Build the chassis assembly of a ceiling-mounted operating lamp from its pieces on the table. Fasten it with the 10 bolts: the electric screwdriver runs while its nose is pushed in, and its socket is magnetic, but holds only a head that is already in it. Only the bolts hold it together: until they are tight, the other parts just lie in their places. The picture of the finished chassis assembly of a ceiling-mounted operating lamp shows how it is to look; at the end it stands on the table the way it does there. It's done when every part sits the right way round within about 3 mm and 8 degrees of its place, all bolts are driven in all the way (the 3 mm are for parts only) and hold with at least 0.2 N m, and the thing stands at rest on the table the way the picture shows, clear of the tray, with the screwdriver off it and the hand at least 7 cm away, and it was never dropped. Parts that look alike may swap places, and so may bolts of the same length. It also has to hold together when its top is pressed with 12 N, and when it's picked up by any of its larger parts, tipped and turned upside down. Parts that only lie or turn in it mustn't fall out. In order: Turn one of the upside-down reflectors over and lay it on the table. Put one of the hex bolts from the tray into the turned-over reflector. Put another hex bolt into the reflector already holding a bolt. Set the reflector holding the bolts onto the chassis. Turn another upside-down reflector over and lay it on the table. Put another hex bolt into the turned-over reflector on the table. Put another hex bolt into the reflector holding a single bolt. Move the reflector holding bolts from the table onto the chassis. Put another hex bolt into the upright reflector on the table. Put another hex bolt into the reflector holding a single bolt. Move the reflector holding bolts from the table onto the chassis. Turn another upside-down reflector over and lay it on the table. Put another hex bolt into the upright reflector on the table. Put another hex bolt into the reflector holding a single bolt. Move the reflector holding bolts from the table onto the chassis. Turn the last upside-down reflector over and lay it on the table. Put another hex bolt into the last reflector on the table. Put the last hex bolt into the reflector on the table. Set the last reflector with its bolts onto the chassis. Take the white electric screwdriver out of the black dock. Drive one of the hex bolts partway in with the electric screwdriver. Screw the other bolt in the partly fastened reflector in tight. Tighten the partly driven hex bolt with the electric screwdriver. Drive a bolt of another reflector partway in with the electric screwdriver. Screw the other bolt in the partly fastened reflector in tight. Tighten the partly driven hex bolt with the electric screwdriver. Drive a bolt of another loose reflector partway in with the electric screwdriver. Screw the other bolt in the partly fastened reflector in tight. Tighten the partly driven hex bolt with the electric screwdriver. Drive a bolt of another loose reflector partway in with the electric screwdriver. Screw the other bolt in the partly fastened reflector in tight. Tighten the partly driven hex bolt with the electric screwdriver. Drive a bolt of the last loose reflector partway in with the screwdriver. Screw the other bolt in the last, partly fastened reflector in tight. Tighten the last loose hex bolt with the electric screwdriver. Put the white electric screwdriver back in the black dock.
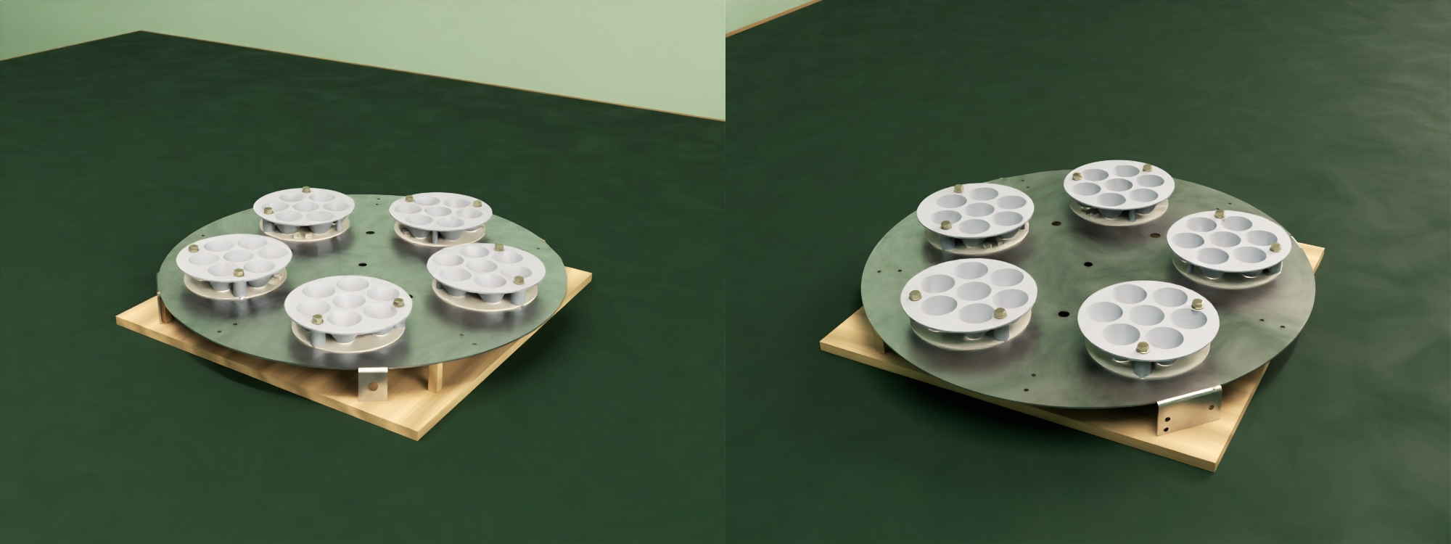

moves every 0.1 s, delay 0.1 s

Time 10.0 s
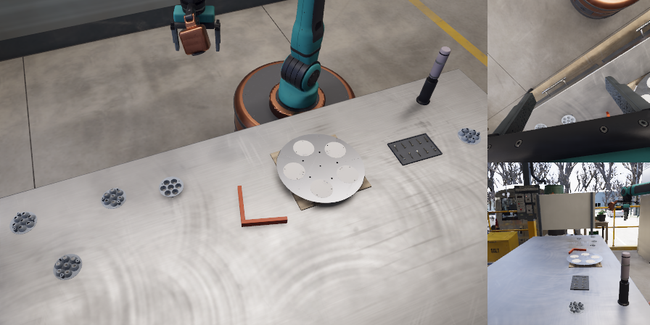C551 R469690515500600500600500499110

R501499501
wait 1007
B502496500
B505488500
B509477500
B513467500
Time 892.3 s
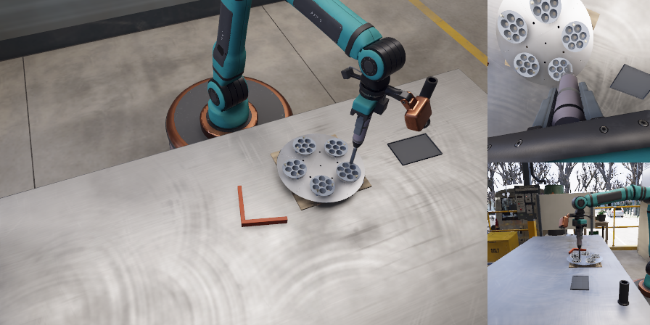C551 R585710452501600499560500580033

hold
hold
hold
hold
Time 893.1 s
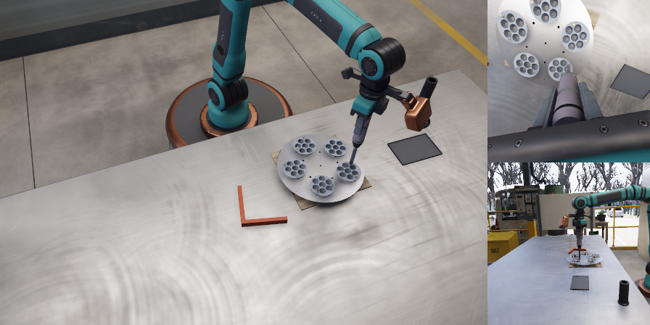C551 R585710452501600499560500580033

hold
hold
hold
hold
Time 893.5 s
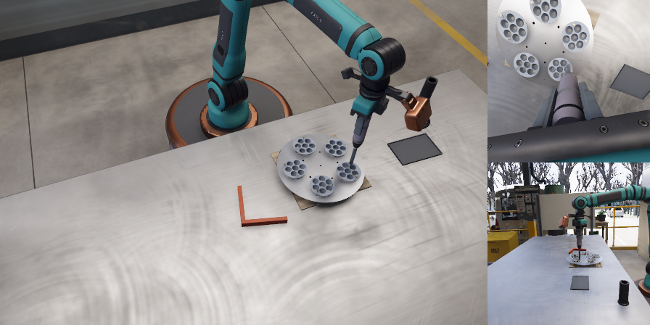C551 R585710452501600499560500580033

hold
hold
hold
hold
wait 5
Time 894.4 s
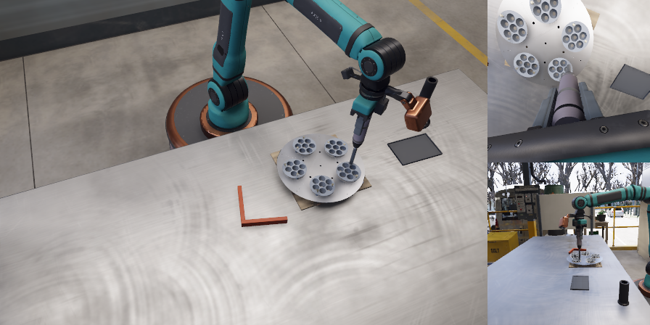C551 R585710452501600499560500580033

hold
R499500500501500500500
R500499496503500500500
R500499492506500501500
R501500489509500501500
R501501488510500501500
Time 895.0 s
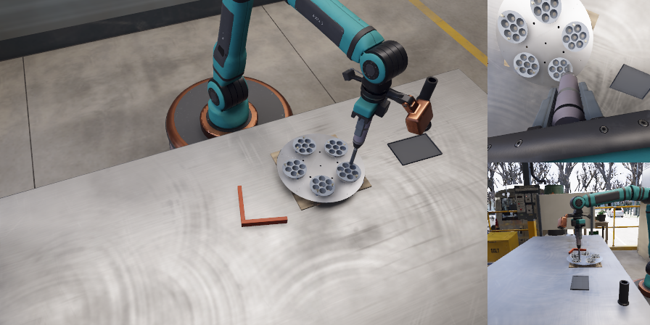C551 R586710450500600505560496580033

R501501487511500501500
R501502486511500501500
R501503486511500501500
R501503487511500502500
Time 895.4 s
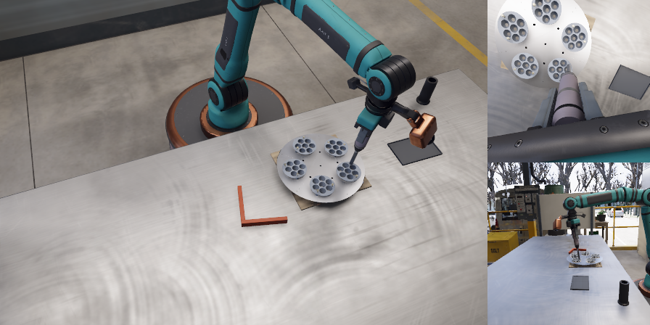C551 R586710445498598519560486579033

R501503487511500501500
R501503487511500501500
R501504487511500501500
R501504487510500501500
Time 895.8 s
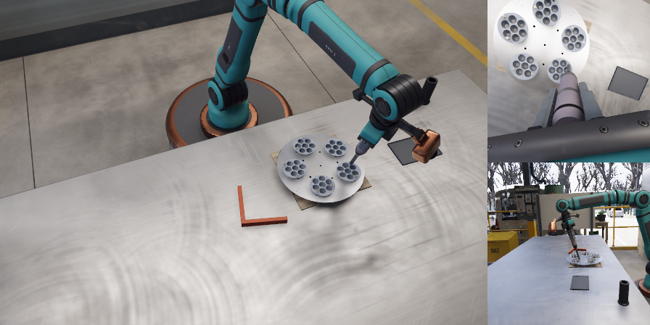C551 R587712440496595532560477576033

R501503487509500501500
R500502489508500501500
R500498492
R499494496
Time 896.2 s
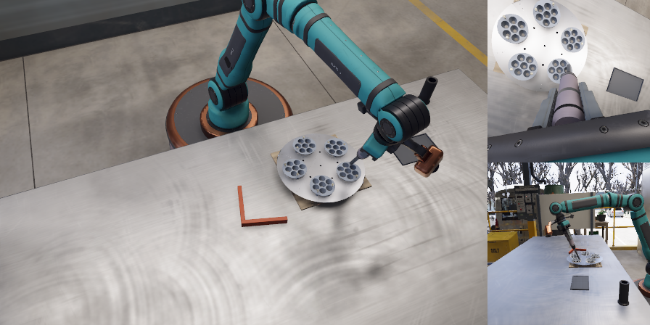C551 R588713436495590543561469573033

R499489499498500500500
R499487501497500499500
R499486502494500499500
R499485504491499498500
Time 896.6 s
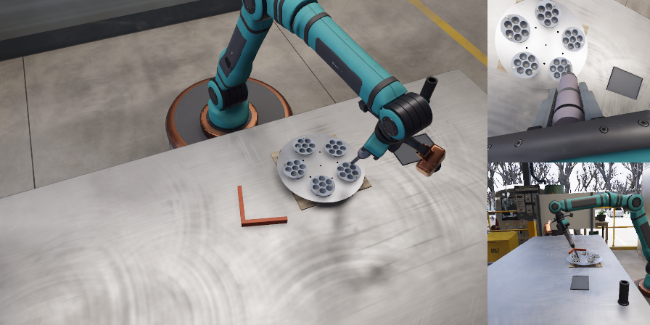C551 R588710435495592540561471574033

R498483506487499498500
R498483507484499497500
R498485508482500497500
R498488509481500497500
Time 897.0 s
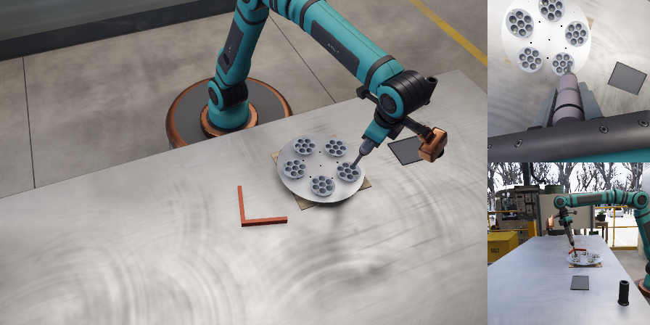C551 R587705437498598522559484579033

R498491509482501498500
R498495508485501498500
R498501506489501499500
R498506504493500499500
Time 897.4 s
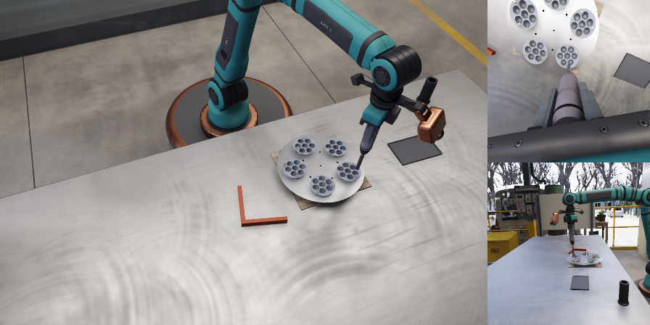C551 R587703440500600503560498580033

R498506502496500500500
R499504502
hold
R499499501
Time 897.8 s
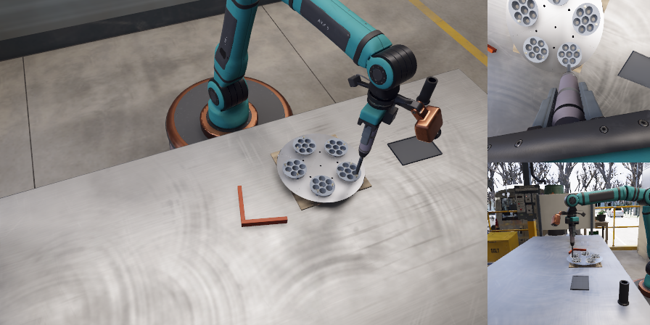C551 R587706440500600499560500580033

hold
R499498501
hold
hold
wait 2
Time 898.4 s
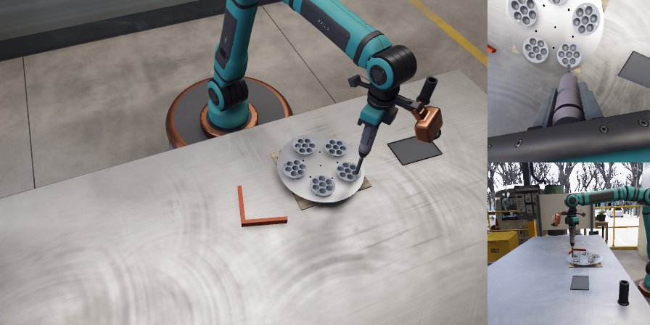C551 R587706440500600499560500580033

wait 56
R500499501
R501500500
R502501500
R501501500
R500501501
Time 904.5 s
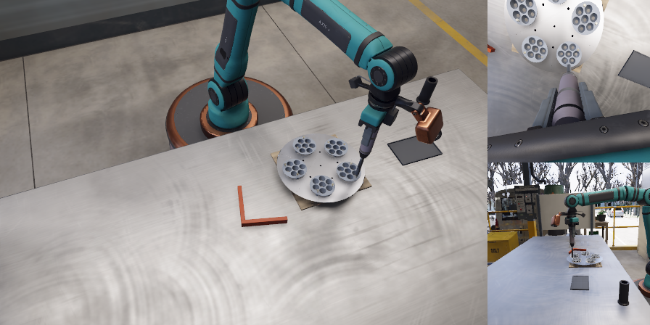C551 R588707440500600499560500580033

R499501501
hold
R499500501
R499500501
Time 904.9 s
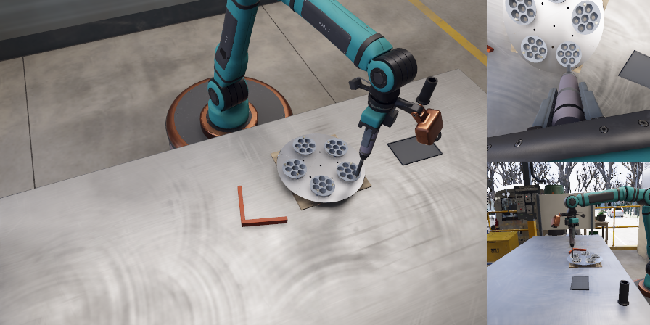C551 R588708440500600499560500580033

R499501501
hold
hold
hold
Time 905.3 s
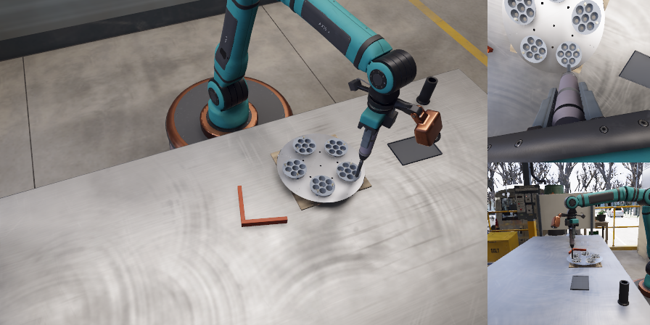C551 R588709440500600499560501580033

hold
hold
hold
hold
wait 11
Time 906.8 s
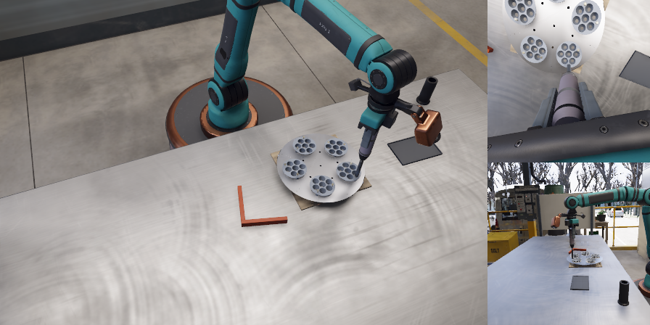C551 R588709440500600499560501580033

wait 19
R499499501
hold
hold
R498499501
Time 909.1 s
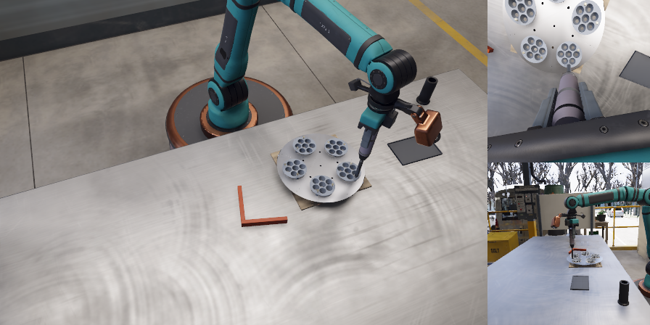C551 R587709440500600499560501580033

R497499501
R496499501
R497499500
R499499499
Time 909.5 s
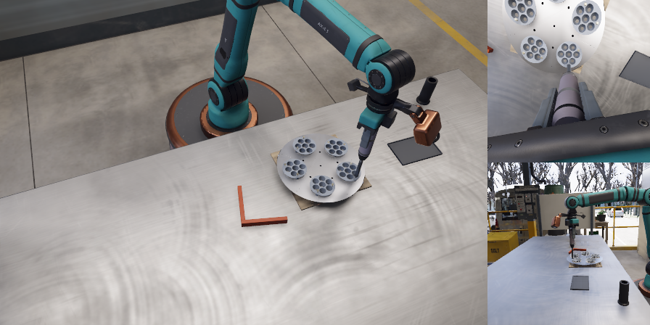C551 R587709440501600499560500580033

R501499499
R502499500499500500500
R502499501
R501499502
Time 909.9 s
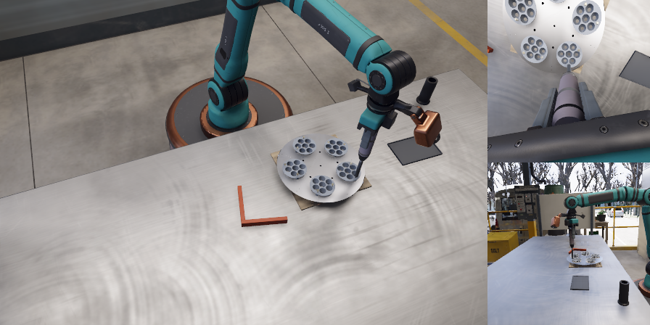C551 R587709439500600500560500580033

R500499503
R499499504
R498499504
R497499503
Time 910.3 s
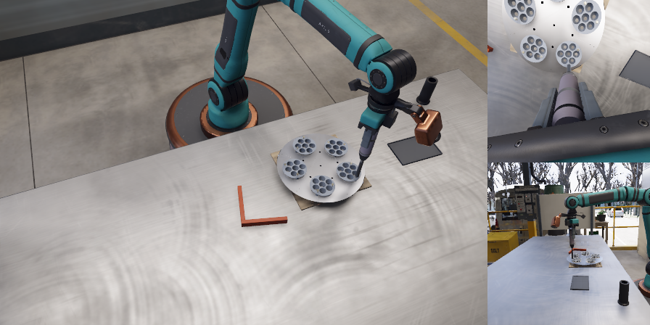C551 R588709440501600499560501580033

R497499500
R497499499
R499500499
R500501500
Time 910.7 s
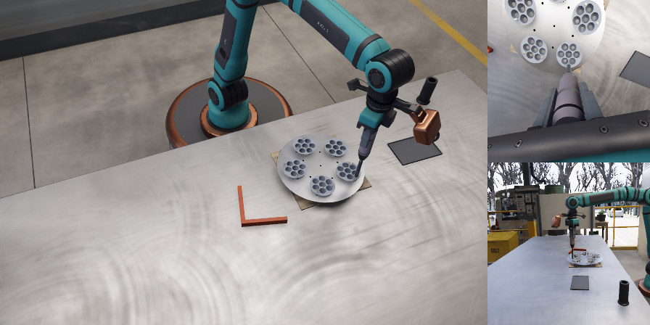C551 R587709440501600499560500580033

hold
R500501501
hold
hold
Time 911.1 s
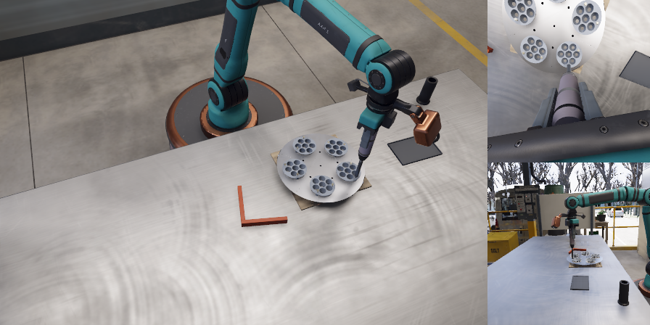C551 R587709440501600499560500580033

R500501501
hold
R500502501
hold
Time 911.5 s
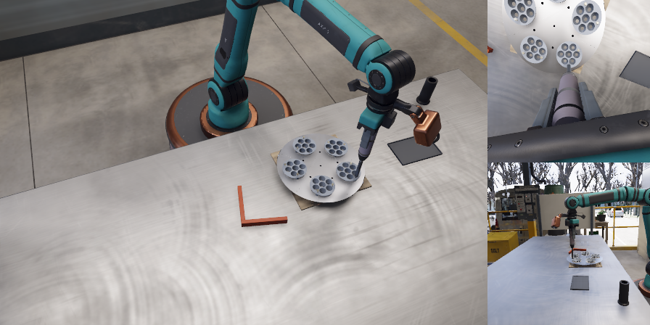C551 R587709440500600499560501580033

R499502500
R499502500
hold
R500503501
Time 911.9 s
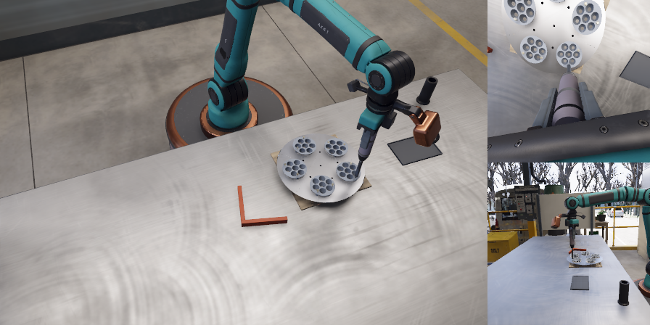C551 R587710440501600499560500580033

hold
hold
hold
hold
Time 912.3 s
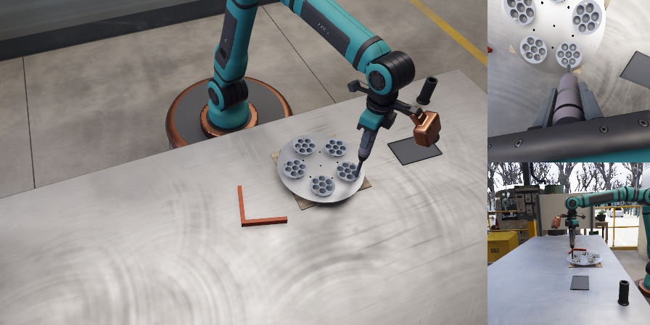C551 R587710440500600499560500580033

hold
hold
hold
hold
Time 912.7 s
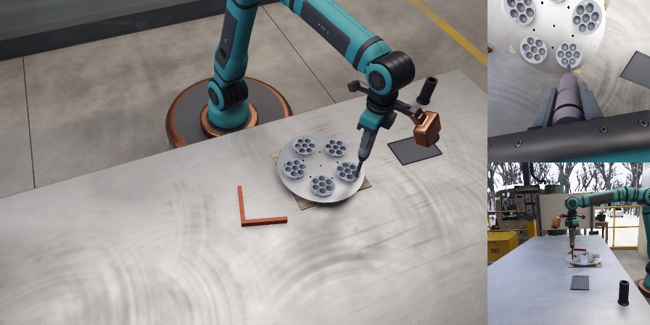C551 R587710440500600499560500580033

hold
R499502501
hold
hold
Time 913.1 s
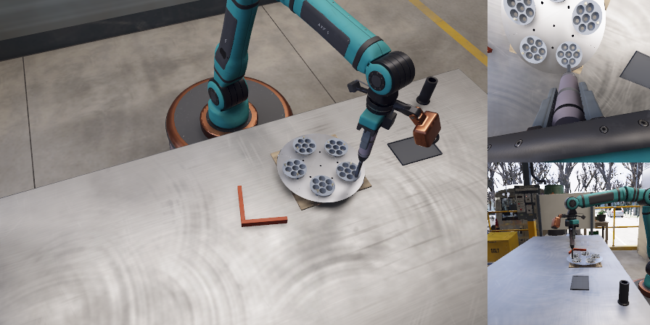C551 R587710440501600499560500580033

R500502500
hold
hold
R499502501
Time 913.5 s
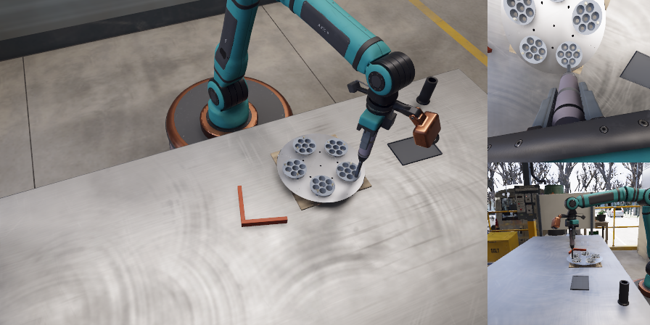C551 R587710440500600499560500580033

hold
R499502501
hold
hold
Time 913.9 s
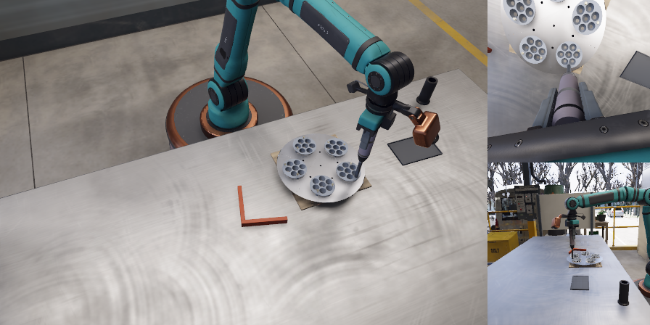C551 R587711440501600499560500580033

R500502501
hold
hold
hold
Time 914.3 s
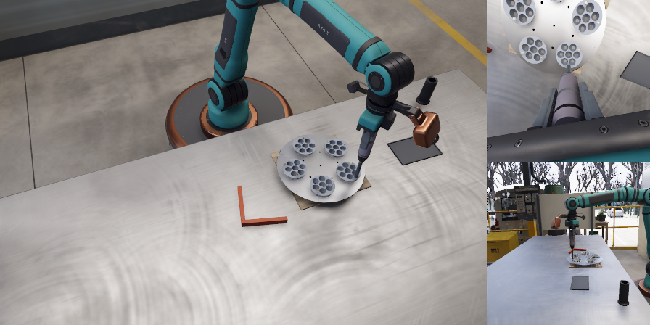C551 R587711440501600499560500580033

R499503500
hold
hold
R500502501
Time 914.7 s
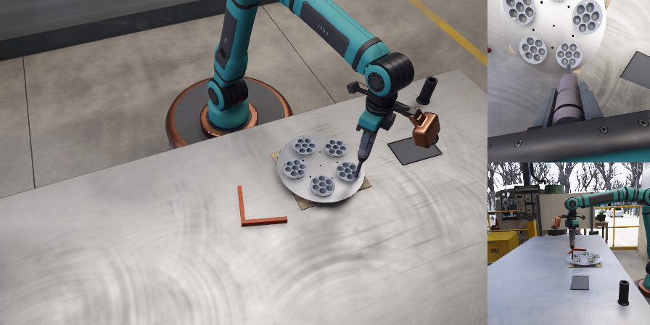C551 R587711440501600499560500580033

hold
R500502501
hold
hold
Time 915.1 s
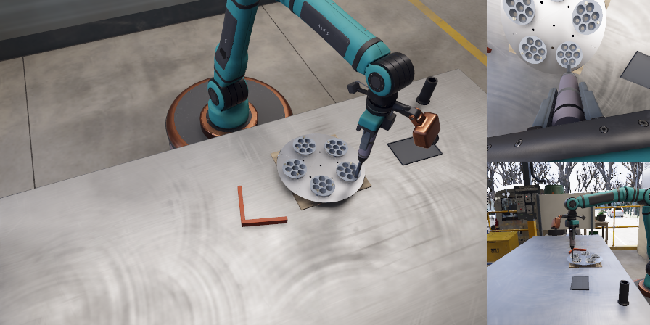C551 R587711440501600499560500580033

hold
hold
hold
hold
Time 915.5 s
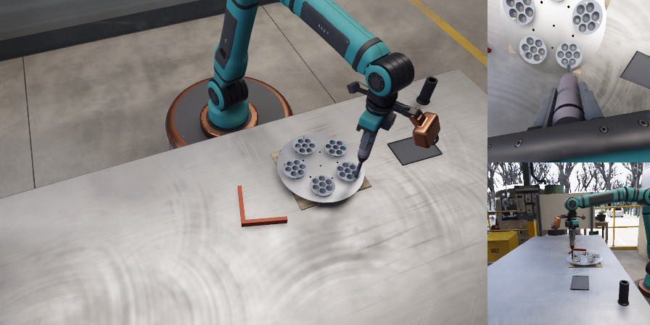C551 R587711440500600499560500580033

R499502501
hold
hold
hold
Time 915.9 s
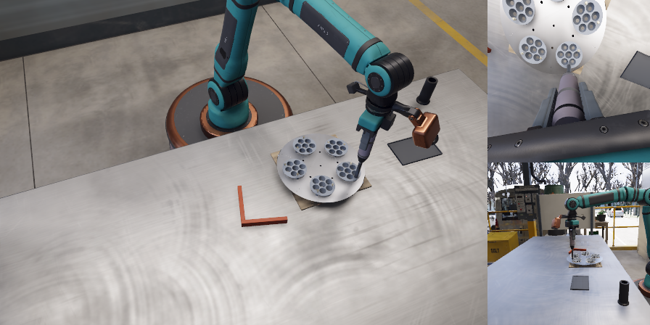C551 R587711440501600499560500580033

R500502501
hold
hold
hold
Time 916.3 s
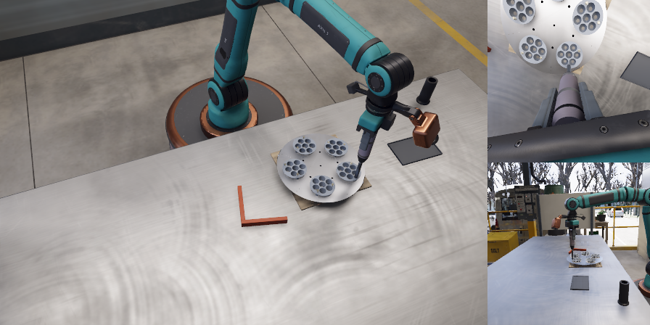C551 R587711440500600499559501581033

hold
hold
hold
hold
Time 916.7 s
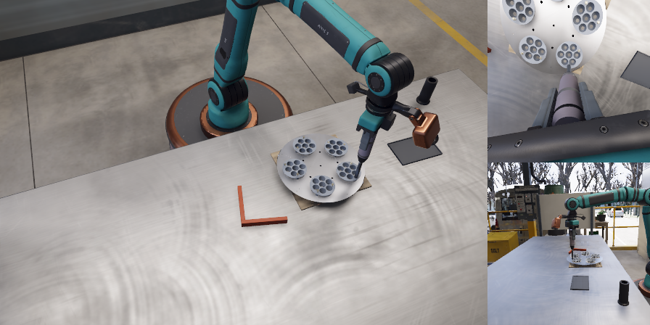C551 R587711440501600499560501580033

hold
hold
hold
hold
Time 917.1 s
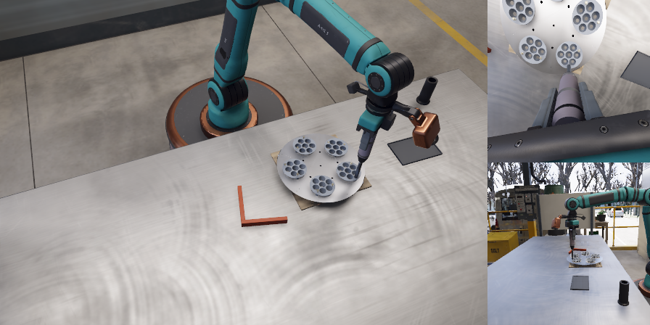C551 R587711440501600499560501580033

hold
hold
hold
hold
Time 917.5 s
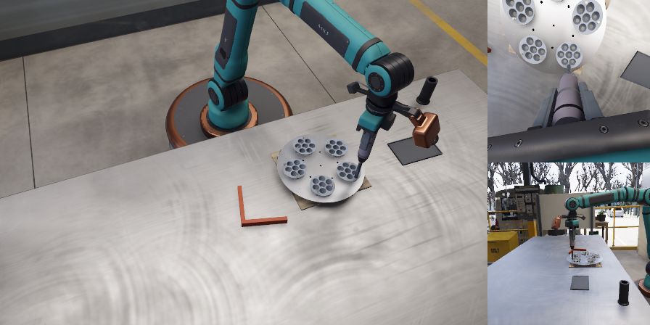C551 R587711440501600499560501580033

hold
hold
hold
hold
